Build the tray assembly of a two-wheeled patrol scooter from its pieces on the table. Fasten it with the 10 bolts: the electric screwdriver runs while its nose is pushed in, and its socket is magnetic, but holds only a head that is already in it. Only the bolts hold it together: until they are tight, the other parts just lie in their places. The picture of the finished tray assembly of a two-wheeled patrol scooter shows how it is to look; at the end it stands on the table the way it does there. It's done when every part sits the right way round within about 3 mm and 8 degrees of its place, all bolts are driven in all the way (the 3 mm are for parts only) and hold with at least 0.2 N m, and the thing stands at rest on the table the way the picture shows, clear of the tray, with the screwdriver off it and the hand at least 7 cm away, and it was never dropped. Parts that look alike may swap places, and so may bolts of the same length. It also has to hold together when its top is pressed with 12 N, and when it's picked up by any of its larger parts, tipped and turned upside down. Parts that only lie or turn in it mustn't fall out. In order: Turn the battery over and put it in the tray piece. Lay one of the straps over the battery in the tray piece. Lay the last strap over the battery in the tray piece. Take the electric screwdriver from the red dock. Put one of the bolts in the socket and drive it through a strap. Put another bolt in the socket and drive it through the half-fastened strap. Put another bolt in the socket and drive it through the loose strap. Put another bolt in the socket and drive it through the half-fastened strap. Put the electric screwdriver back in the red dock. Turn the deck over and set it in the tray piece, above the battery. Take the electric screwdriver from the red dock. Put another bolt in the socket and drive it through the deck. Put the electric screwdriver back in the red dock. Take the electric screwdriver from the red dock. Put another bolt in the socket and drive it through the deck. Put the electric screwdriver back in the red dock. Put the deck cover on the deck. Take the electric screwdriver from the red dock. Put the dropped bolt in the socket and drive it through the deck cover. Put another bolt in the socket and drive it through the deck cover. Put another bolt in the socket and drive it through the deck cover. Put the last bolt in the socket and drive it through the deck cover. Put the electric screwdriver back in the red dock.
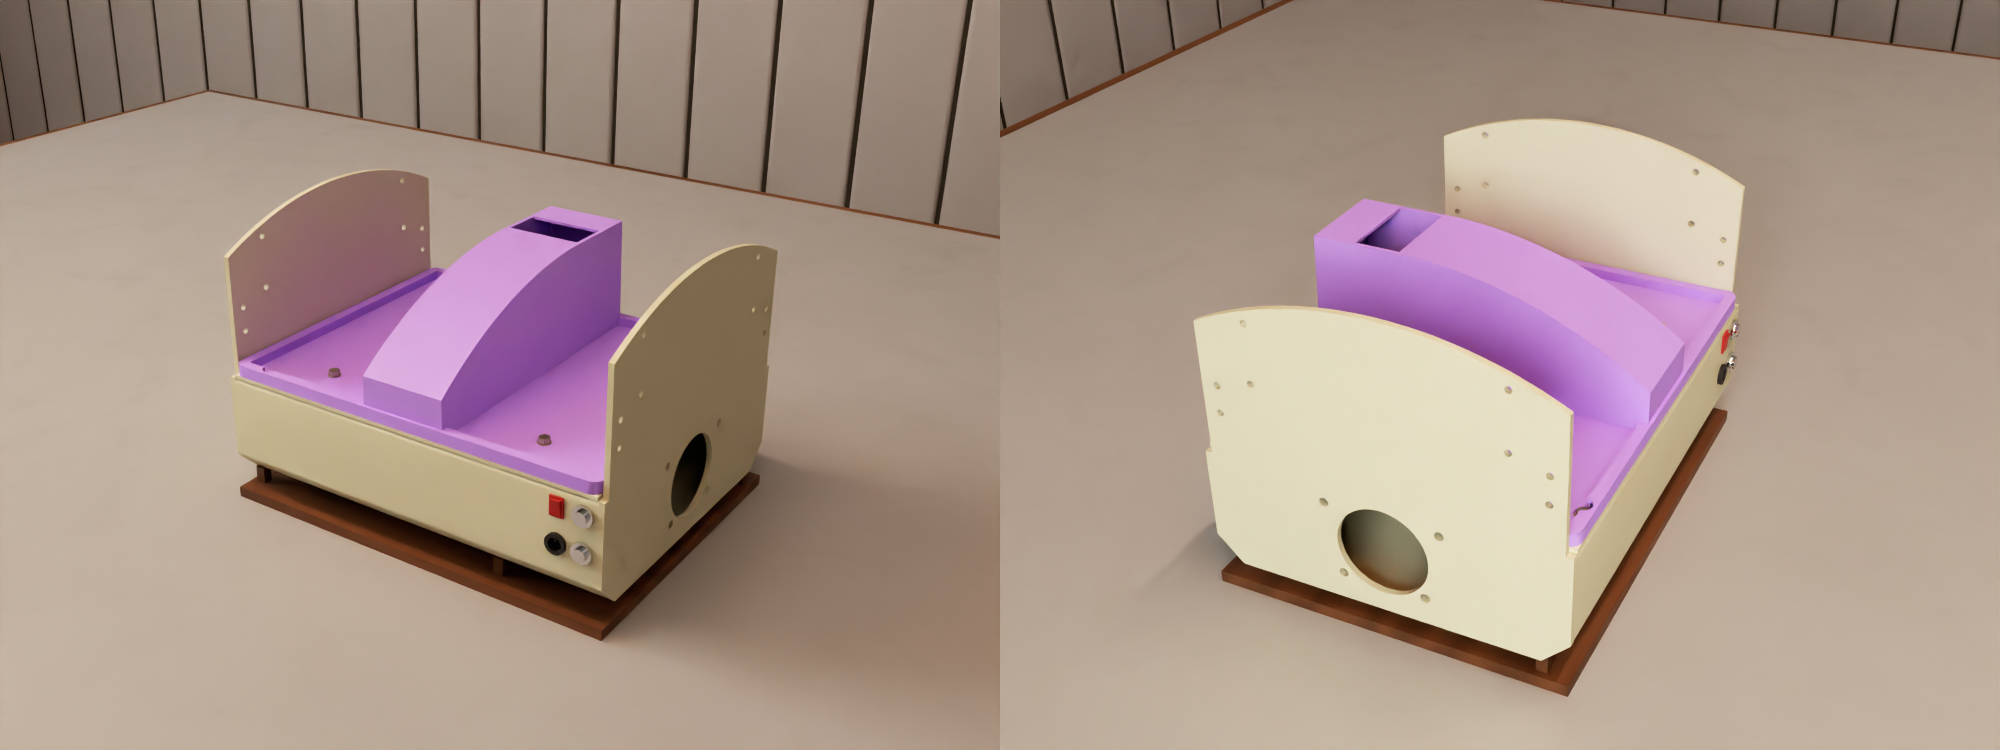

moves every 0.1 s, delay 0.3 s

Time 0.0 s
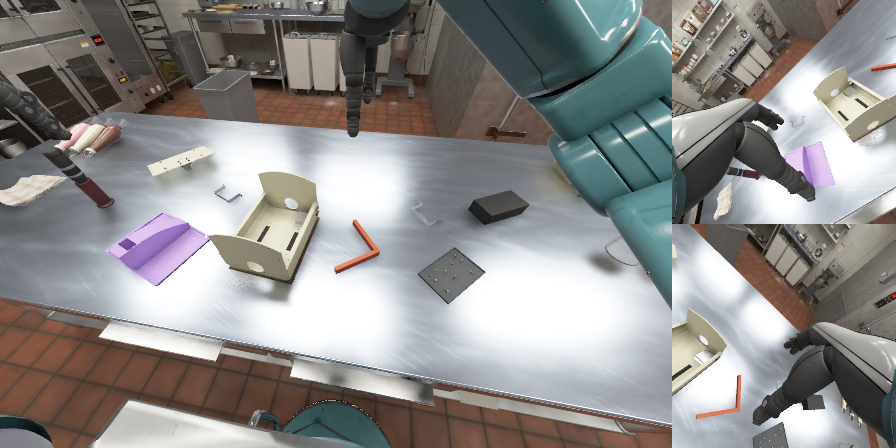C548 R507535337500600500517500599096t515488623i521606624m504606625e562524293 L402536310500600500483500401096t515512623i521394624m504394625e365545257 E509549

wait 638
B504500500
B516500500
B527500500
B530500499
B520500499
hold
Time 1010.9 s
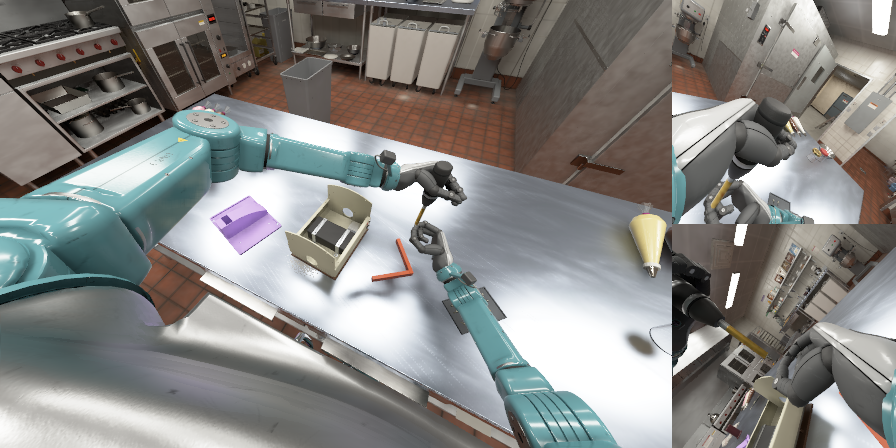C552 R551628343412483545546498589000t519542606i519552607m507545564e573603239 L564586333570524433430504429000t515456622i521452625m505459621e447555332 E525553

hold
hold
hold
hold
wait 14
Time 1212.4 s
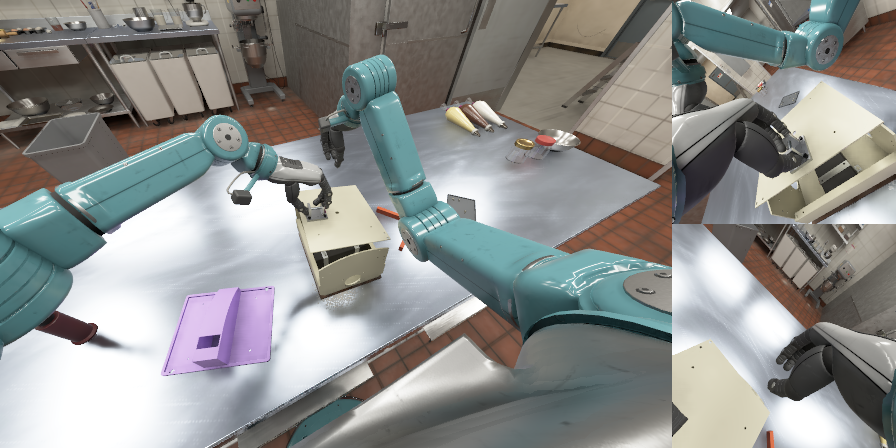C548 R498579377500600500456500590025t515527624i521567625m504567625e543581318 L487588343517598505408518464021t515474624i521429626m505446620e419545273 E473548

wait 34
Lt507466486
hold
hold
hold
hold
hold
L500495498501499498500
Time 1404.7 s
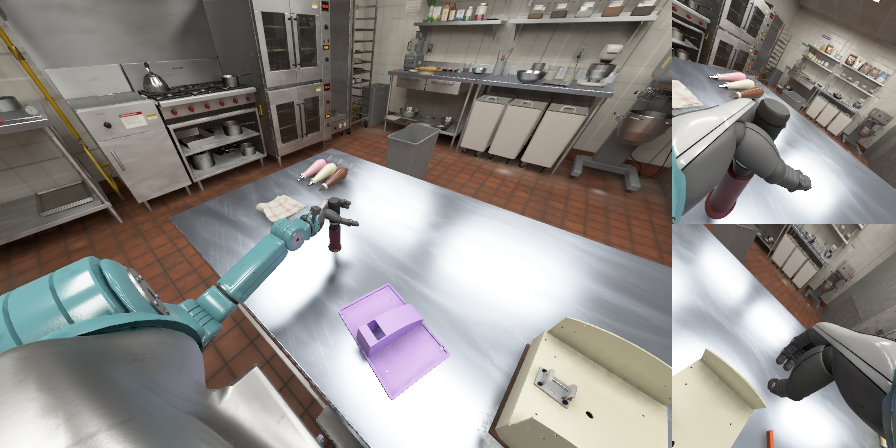C540 R634581285500600500566500575025t515527624i521567625m504567625e596584221 L511607390594529519520501402083t515502624i521405626m504403626e429607298 E541540

Lt499514499i500491499m500497500
hold
Lm500493500
Lt500503499i500501499m500505500
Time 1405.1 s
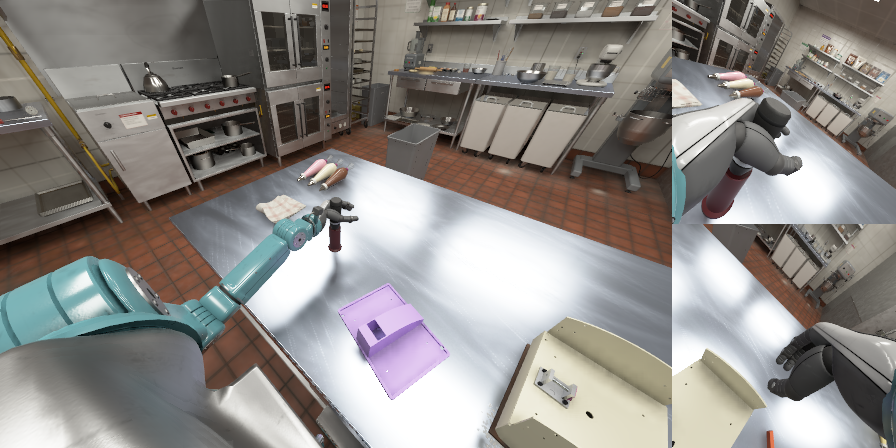C540 R634581285500600500566500575025t515527624i521567625m504567625e596584221 L512607390594529519520501402041t516474625i520422626m504414625e430607298 E541540

Lt500499499i500504500m500505500
Lt500498500i500504500m500505500
Lt500496500i500505500m500505500
Lm500505500
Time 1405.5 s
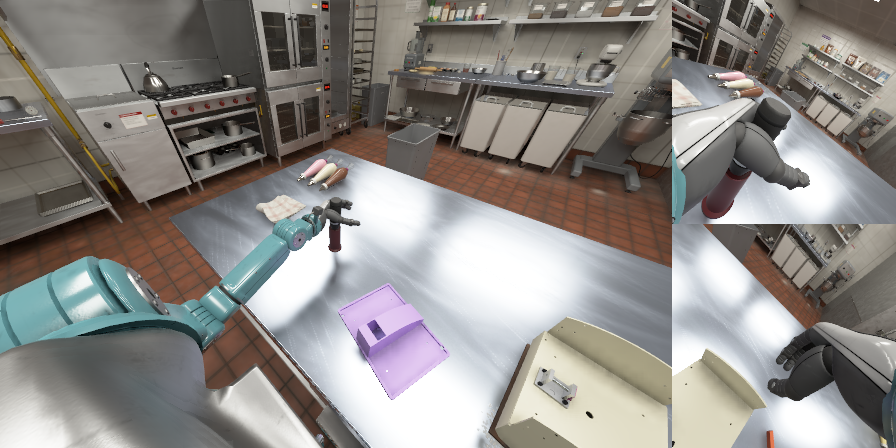C540 R634581285500600500566500575025t515527624i521567625m504567625e596584221 L512607390594529519520501402073t515497625i521409625m504410625e430607298 E541540

Li500504500m500505500
Lt500497500i500505500m500505500
Lt500497500i500505500m500505500
Lt500497500i500505500m500505500
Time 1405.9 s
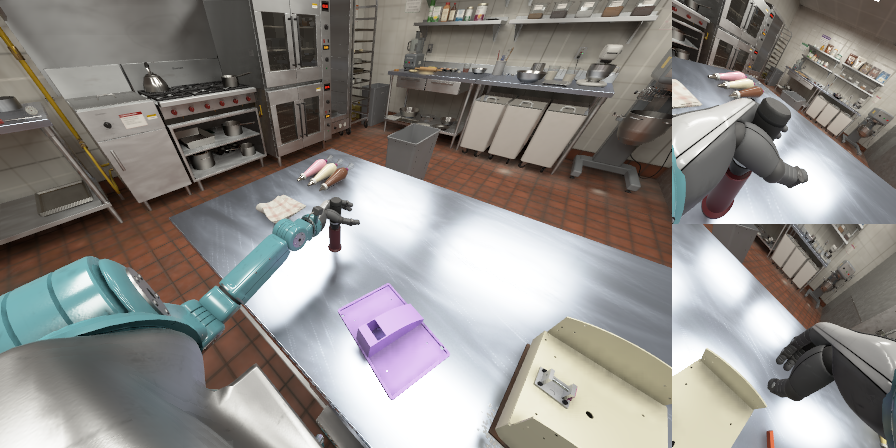C540 R634581285500600500566500575025t515527624i521567625m504567625e596584221 L512607390594529519520501402063t515493625i521414625m504416626e430607298 E541540

Lt500497500i500505500m500505500
Lt500496500i500505500m500506500
Lt500496500i500505500m500505500
Lt500496500i500505500m500506500
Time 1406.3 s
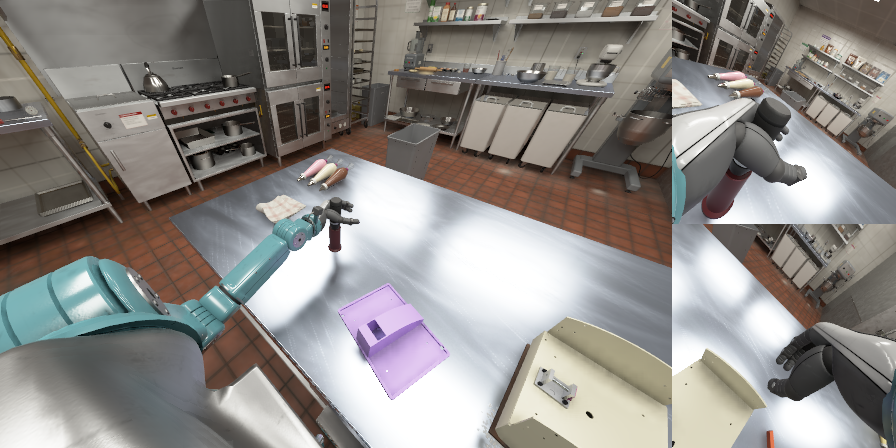C540 R634581285500600500566500575025t515527624i521567625m504567625e596584221 L512607390594529519520501402054t515490625i521420625m504422626e430607298 E541540

Lt500495500i500505500m500506500
Lt500495500i500505500m500506500
Lt500495500i500505500m500506500
Lt500495500i500505500m500506500
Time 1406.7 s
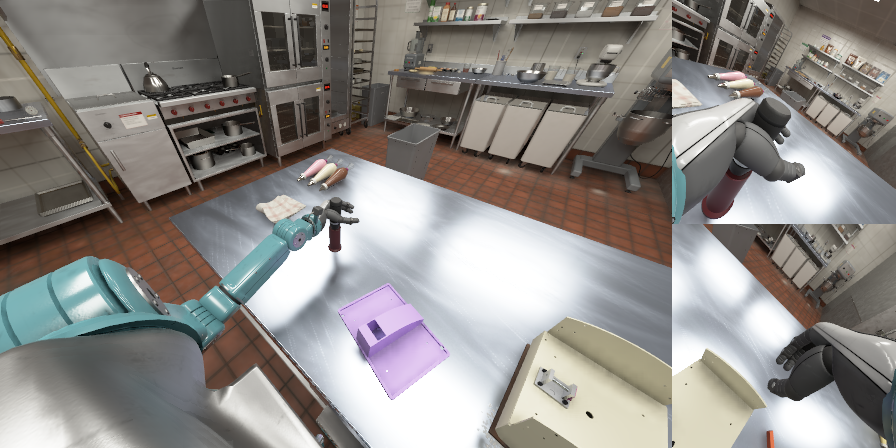C540 R634581285500600500566500575025t515527624i521567625m504567625e596584221 L512607390594529519520501402043t515486625i521426625m504429626e430607298 E541540

Lt500494500i500505500m500506500
Lt500494500i500505500m500506500
Lt500494500i500506500m500506500
Lt500494500i500506500m500506500
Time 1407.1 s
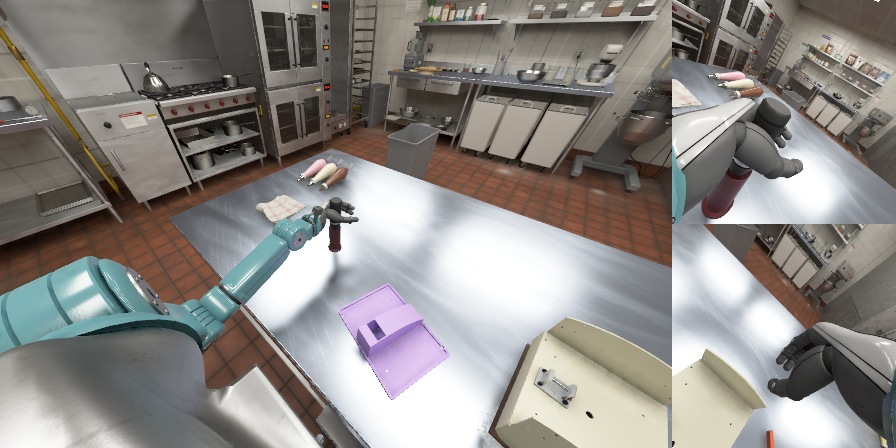C540 R634581285500600500566500575025t515527624i521567625m504567625e596584221 L512607390594529519520501402030t515480625i521433626m504437626e430607298 E541540

Lt500494500i500506500m500506500
Lt500494500i500506500m500506500
Lt500494500i500506500
Lt500494500i500506500
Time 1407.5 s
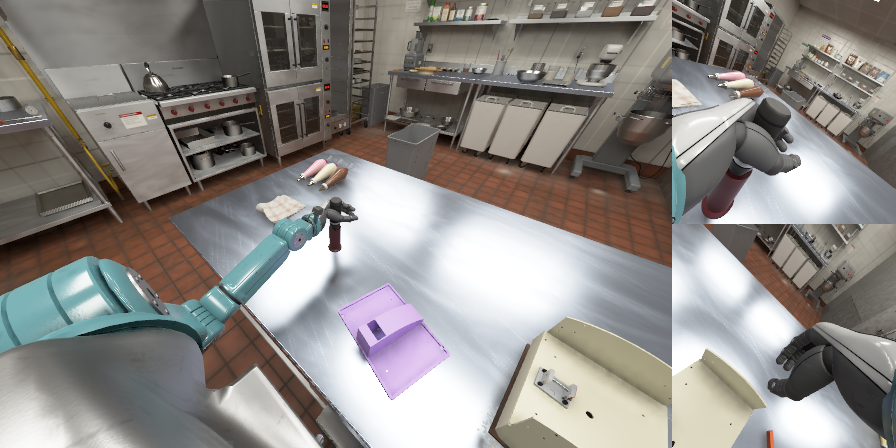C540 R634581285500600500566500575025t515527624i521567625m504567625e596584221 L512607390594529519520501402015t515472625i521440626m504444626e430607298 E541540

Lt500497499i500502499m500501499
Lt501486495i500509496m500505497
Lt503472487i499517491m501510494
Lt505464479i498523486m501513492
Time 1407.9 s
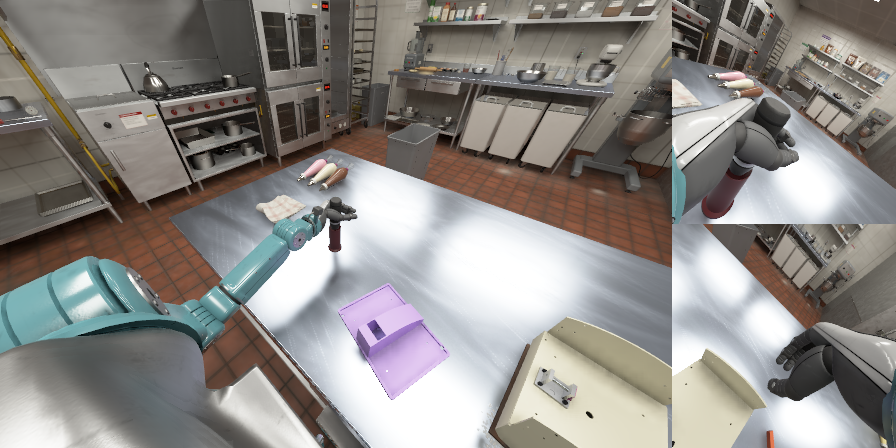C540 R634581285500600500566500575025t515527624i521567625m504567625e596584221 L512607390594529519520501402003t515466625i521446626m504449626e430607298 E541540

Lt505469482
Li499523486m500510494
hold
Li498524487m501510495
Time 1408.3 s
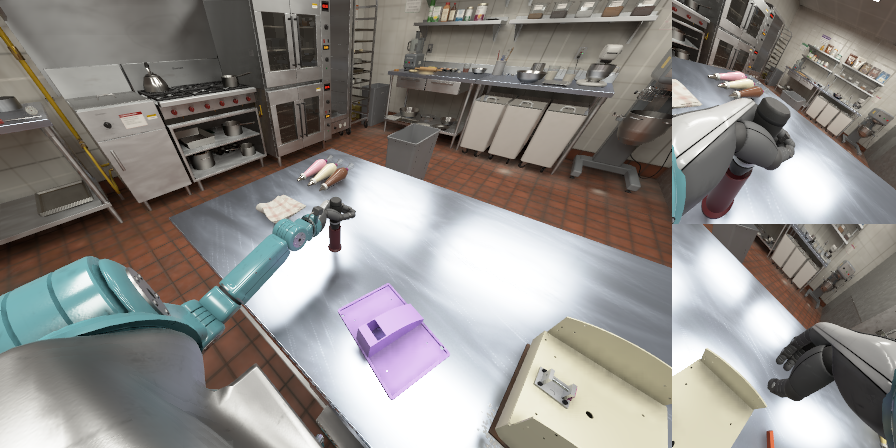C540 R634581285500600500566500575025t515527624i521567625m504567625e596584221 L512607390594529519520501402000t515457621i520450624m505454623e430607298 E541540

Li497524486
Lt506471484m501510495
Lt506470483i497525485m502510494
hold
Li497526485
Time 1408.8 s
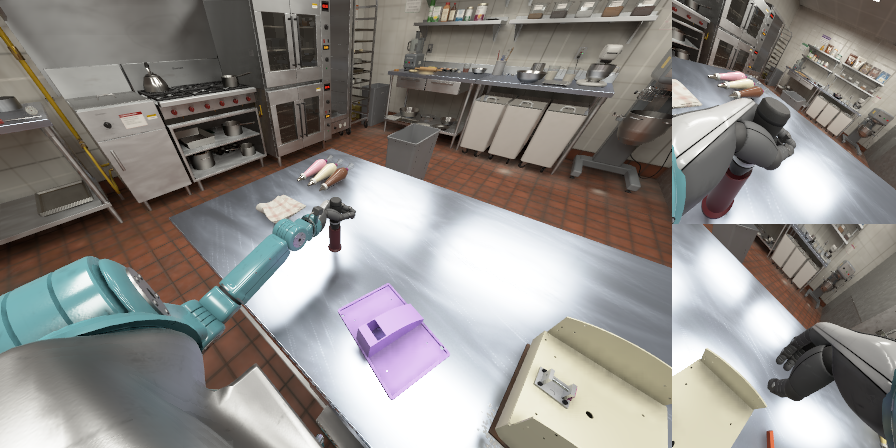C540 R634581285500600500566500575025t515527624i521567625m504567625e596584221 L512607390594529519520501402000t515456621i521451624m504456623e430607298 E541540

L500496501
L500490501m502510494
L500481501501500499500
L500476501502500499500i497527484
L500471501503500498500t507470483
L501469500503500498500
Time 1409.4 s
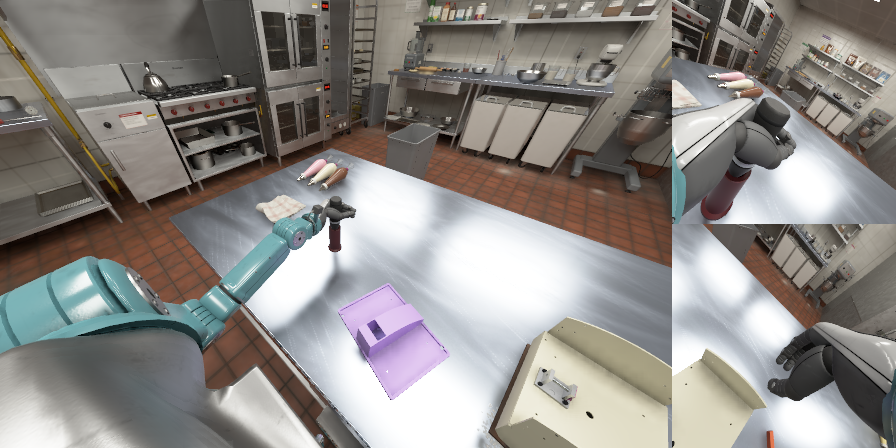C540 R634581285500600500566500575025t515527624i521567625m504567625e596584221 L512605390594529519520501402000t514456621i521451624m504457622e430607299 E541540

L501464500t507469483e500494510
L500459499i497527483
L500454499
L501453499i497528483
